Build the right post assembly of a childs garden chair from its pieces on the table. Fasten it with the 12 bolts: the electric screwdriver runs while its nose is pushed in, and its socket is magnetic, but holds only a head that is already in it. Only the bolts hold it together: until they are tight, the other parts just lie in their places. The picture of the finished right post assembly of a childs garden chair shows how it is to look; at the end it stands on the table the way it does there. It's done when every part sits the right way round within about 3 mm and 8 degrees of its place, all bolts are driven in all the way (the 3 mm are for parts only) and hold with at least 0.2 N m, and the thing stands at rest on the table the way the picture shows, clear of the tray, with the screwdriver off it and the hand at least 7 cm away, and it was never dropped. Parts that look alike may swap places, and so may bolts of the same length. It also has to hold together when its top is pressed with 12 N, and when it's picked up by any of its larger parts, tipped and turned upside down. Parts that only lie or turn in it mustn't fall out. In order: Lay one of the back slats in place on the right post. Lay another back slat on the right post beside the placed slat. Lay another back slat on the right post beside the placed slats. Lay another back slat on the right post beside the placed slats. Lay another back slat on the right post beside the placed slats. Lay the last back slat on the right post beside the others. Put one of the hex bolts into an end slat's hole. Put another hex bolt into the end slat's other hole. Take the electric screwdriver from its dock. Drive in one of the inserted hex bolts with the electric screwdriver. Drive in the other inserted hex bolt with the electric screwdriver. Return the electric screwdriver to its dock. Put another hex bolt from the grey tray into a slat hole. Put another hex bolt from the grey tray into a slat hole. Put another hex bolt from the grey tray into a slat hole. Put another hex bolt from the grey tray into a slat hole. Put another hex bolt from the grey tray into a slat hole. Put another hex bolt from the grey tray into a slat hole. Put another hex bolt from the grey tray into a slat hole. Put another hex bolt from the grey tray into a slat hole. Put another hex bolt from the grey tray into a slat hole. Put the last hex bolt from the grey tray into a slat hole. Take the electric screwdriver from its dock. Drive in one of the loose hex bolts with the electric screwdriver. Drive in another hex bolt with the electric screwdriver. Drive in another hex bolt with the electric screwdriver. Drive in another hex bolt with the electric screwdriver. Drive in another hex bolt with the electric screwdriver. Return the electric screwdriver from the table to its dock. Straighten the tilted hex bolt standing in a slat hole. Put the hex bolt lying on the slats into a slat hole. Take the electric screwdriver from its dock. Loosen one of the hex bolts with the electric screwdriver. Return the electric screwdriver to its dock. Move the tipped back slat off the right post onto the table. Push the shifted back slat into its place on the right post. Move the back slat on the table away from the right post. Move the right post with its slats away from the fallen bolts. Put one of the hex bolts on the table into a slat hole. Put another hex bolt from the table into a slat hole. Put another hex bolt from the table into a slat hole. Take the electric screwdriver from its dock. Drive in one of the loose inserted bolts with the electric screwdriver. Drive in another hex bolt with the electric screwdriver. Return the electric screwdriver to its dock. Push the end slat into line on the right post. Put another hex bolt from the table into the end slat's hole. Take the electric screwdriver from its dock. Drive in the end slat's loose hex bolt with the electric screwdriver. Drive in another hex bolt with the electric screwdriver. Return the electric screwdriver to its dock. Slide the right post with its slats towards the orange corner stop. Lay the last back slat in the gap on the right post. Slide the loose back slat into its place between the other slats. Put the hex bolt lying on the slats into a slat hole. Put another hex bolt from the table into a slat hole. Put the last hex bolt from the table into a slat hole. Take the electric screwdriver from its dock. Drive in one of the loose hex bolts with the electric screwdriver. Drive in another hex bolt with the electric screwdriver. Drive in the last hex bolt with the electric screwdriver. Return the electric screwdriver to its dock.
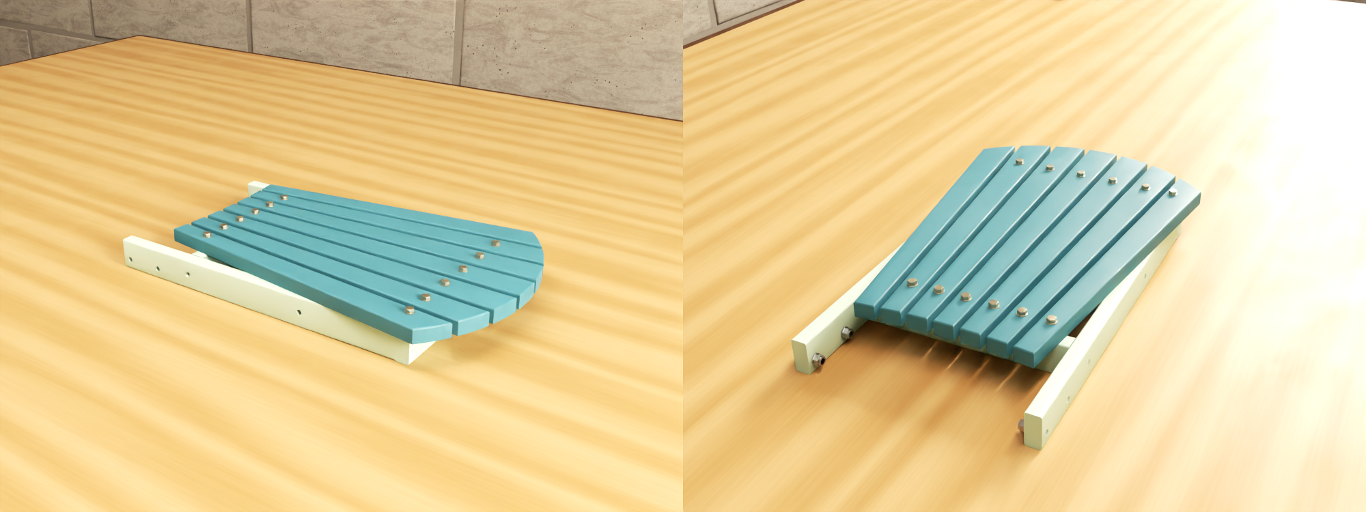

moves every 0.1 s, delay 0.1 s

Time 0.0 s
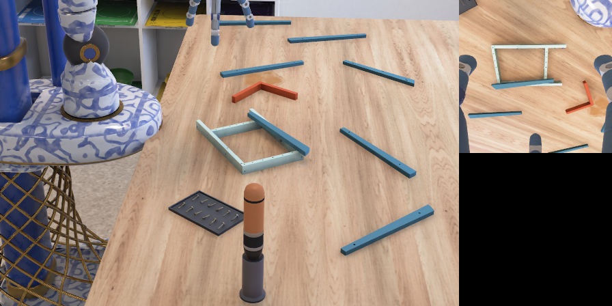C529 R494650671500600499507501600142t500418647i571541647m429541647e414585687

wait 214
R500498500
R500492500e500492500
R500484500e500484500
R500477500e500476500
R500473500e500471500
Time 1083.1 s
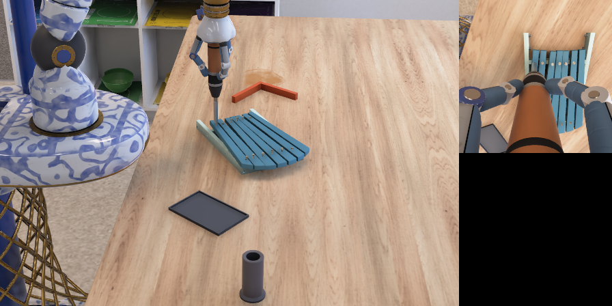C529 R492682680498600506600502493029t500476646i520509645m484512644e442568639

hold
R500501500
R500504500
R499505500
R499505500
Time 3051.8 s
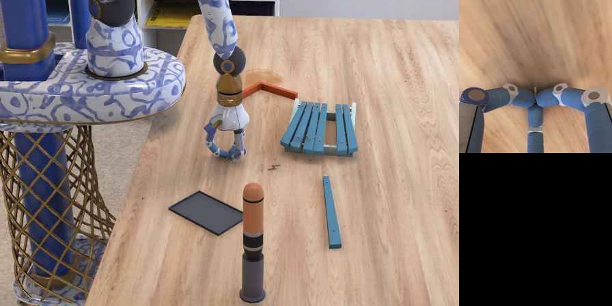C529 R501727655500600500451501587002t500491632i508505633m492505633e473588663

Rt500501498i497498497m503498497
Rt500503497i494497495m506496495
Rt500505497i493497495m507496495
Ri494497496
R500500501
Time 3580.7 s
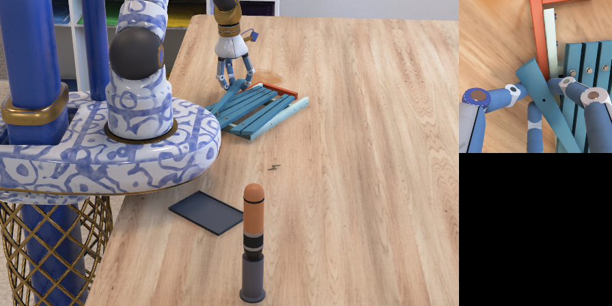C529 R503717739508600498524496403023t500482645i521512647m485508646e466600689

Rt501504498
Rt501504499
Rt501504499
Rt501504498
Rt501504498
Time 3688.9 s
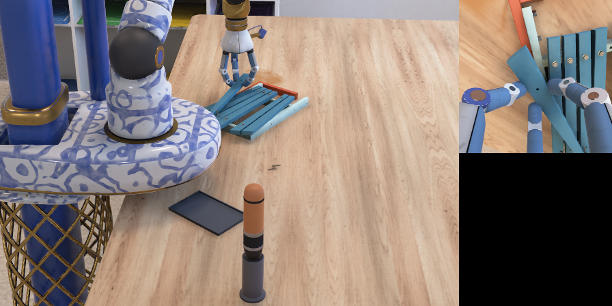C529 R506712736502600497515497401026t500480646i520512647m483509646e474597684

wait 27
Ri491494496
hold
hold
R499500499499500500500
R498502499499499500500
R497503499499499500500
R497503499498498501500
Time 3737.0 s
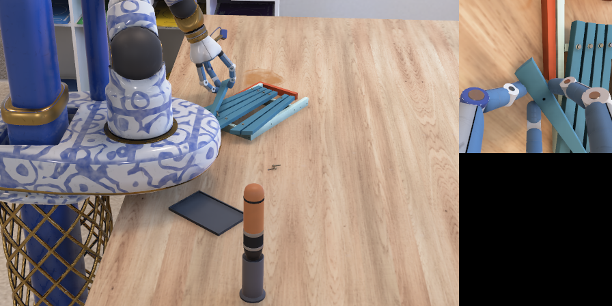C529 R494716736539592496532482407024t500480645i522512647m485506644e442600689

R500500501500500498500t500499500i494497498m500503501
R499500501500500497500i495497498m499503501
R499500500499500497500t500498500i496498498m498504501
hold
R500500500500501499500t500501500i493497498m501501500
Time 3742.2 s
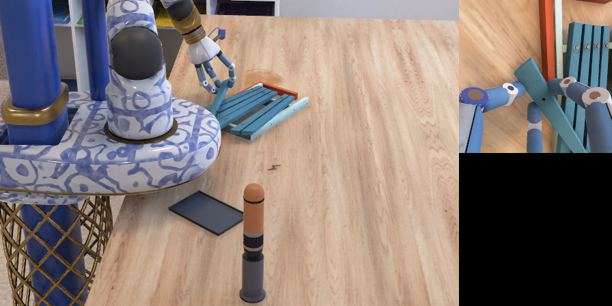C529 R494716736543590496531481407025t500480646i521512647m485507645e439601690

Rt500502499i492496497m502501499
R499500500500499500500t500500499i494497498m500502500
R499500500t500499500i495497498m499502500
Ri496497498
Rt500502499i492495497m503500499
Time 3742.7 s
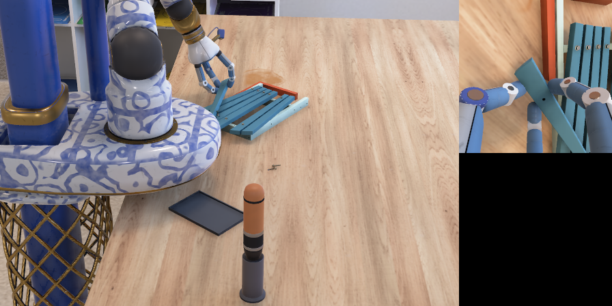C529 R494716736543590496532481407026t500479645i521513647m484508645e440601690

Rt500504499i490494496m505499498
Rt500505498i488493495m507498497
Rt500505498
Ri489494495m505499498
Rt500503499i490494496
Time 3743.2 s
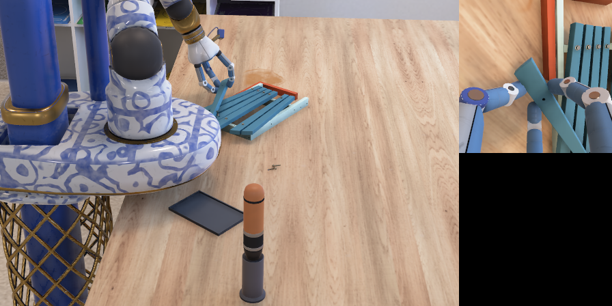C529 R494716736543590496532481407025t500480645i521512647m485507644e440601690

hold
Rm504500499
hold
Ri491495496m503500499
hold
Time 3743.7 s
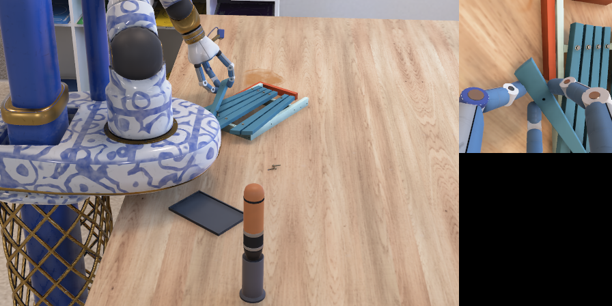C529 R494716736543590496532481407025t500480645i521512647m485507644e440601690

Rt500502499
hold
hold
Rt500503499
Rt500504499i490494496m504500499
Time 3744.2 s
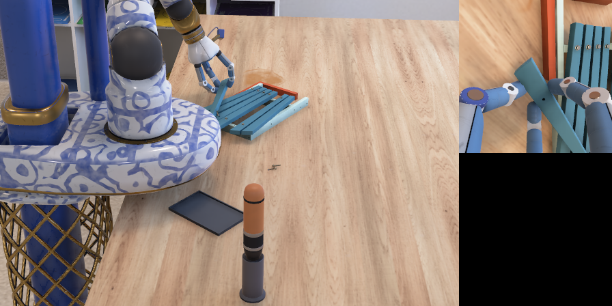C529 R494716736543590496532481407025t500480645i521512647m485507644e440601690

hold
hold
Rt500503499i491495496m503500499
Rt500502499i492495497m502501499
Rt500501499i493496497
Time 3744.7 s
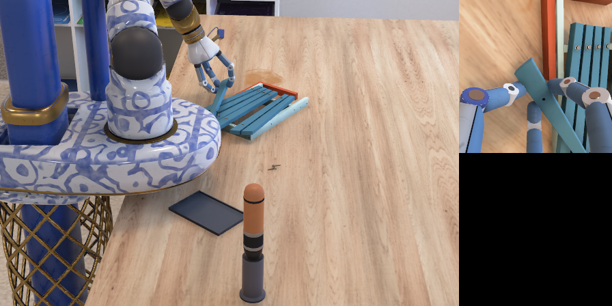C529 R494716736543590496532481407025t500480645i521512647m485507644e440601690

Rm501501500
Rm502501500
Rt500504499i490494496m504499499
Rt500505498i489493495m506499497
Ri488493495
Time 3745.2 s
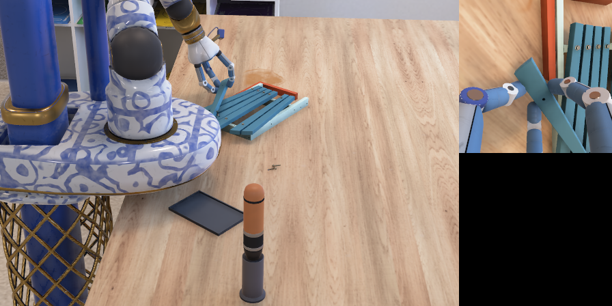C529 R494716736543590496532481407025t500480645i521512647m485507644e440601690

Ri489494495m505499498
Rt500503499m504500499
hold
hold
Ri489494496
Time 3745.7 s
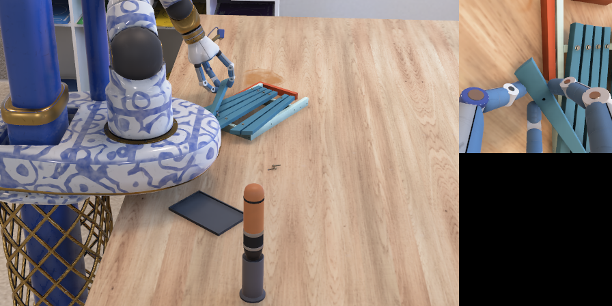C529 R494716736543590496532481407024t500480645i521512647m485506644e440601690

Ri490494496
Rm503500499
hold
Rt500502499i491495496m503501499
hold
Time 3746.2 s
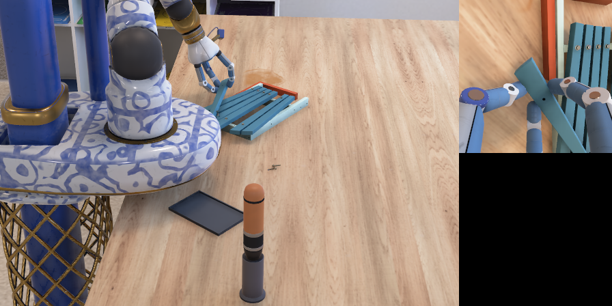C529 R494716736543590496532481407024t500480645i521512647m485506644e440601690

hold
Rt500503499i490494496m503500499
Ri489494496m504500499
Rt500504499
hold
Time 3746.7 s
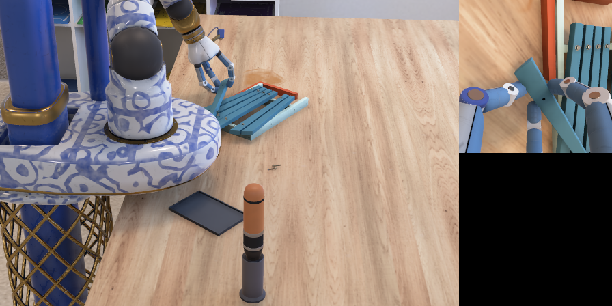C529 R494716736543590496532481407024t500480645i521512647m485506644e440601690

Rt500503499i490494496m503500499
Rt500501500i492495497m502501500
Ri493496497m500502500
Rt500499500i494497498
Ri495497498m499503501
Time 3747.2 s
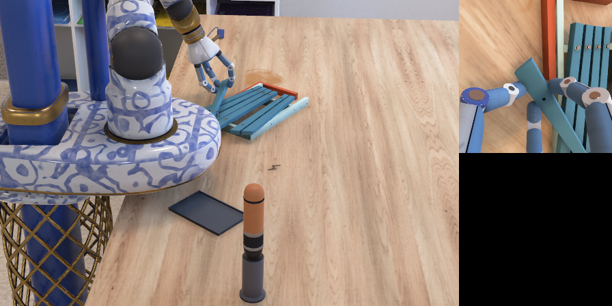C529 R494716736543590496532481407025t500480646i522512647m485506644e440601690

Rt500499500i496497498m499503501
Rt500501500i494496498m501502501
Rt500503499i491495497m504500499
Rt500504499i490495496m505499498
Rt500503499i491496497m503500499
R499500500t500501499i493496497m502501499
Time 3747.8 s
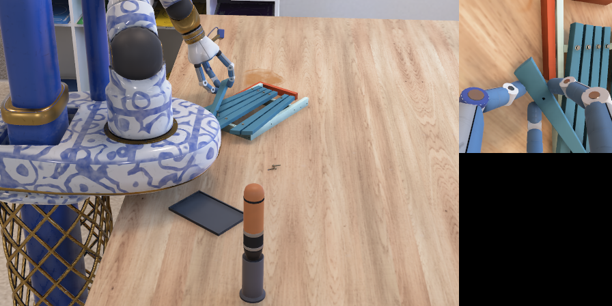C529 R494716736543590496532481407026t500480646i522512647m484508645e440601690

R498500500500499500500i494497498m500501500
Rt500499500i495497498m500502500
Rt500501500i493496497m502500499
Rt500504499i489495496m505499498
Rt500505498i488494495m506498497
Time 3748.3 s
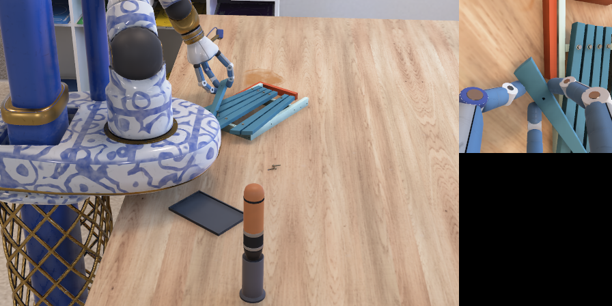C529 R493716736543590496533481408027t500479645i522512647m484508645e440601689

Ri489494495m505499498
Rt500503499i490495496m504500499
Ri491495496m503500499
hold
Rt500502499m503500499
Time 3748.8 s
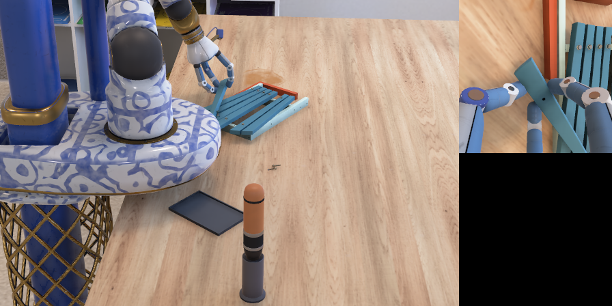C529 R493716736543590497533481408025t500480645i521512647m485507644e440601689

hold
hold
hold
Rt500503499i490495496m504500499
Ri490494496m504499499
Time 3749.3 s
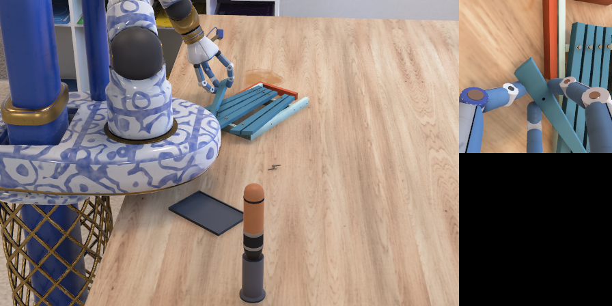C529 R493716736543590497533481408025t500480645i522512647m485507644e440601689

hold
Rm504500499
Ri491495496m503500499
Rt500502499m502501499
Ri492496497
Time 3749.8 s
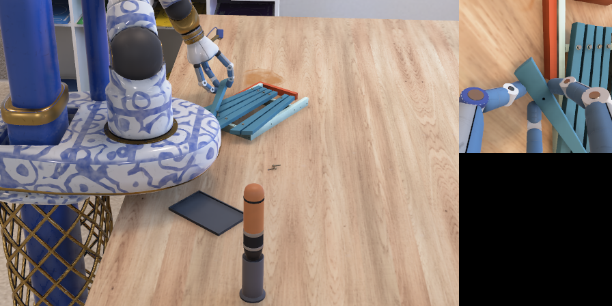C529 R493716736543590496533481408025t500480645i522512647m485507644e440601689

hold
Rt500503499i490495496m503500499
Rt500504499i489494496m505499499
hold
hold
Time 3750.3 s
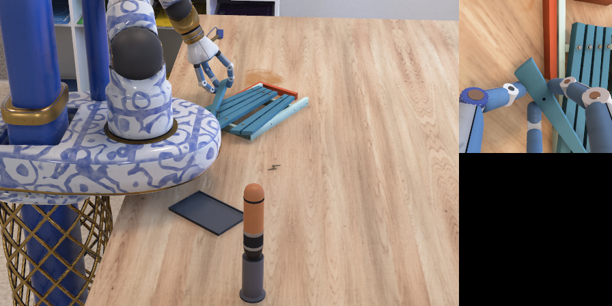C529 R493716736543590497533481408025t500480645i522512647m485507644e440601689

Rt500502499i491495496m502501499
Rt500500499i493496497m500502500
Rt500499500i494497498m499503500
hold
Rt500503499i491495496m503500499
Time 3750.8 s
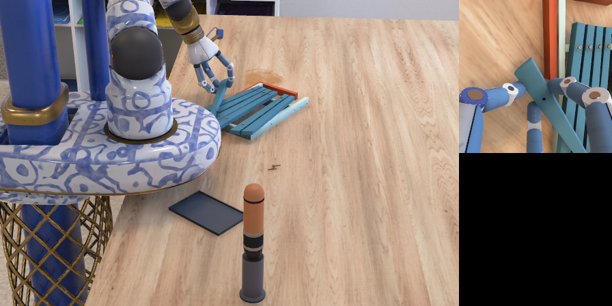C529 R493716736543590496533481408026t500480645i522512647m484507645e440601689

Rt500504498i489494495m505499498
Rt500505499i488493495m506498498
Rt500504499
Rt500505499i488493495m506498498
Rt500503498i489494495m504499498
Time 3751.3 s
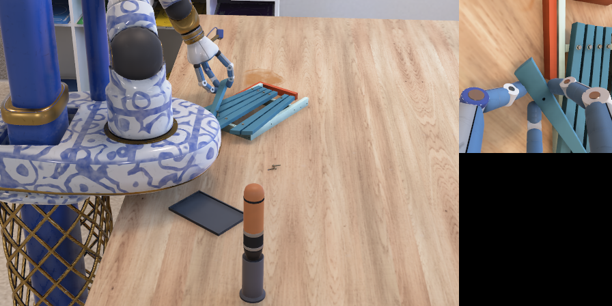C529 R493716736543590496533481408024t500481645i521512647m485507644e440601689

Rt500502499i491495496m502501499
Rt500500499i493496498m500502501
Ri492496497m500502500
Rt500501500i491495497m502501500
Rt500502500
